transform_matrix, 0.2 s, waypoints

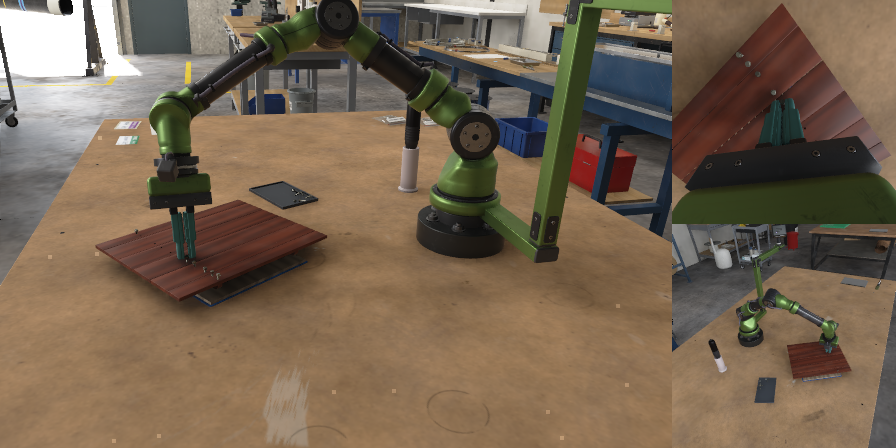R 515 60 52, -2 29 -96, 100 7 0, 6. Camera 472 911 459, -22 -89 -40, -97 23 2
matrix: -0.070 0.997 -0.022 0.515 0.954 0.073 0.290 0.060 0.291 0.000 -0.957 0.052; gripper: 0.006

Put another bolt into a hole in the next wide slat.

matrix: -0.070 0.997 -0.023 0.515 0.956 0.073 0.286 0.058 0.287 -0.002 -0.958 0.051; gripper: 0.021
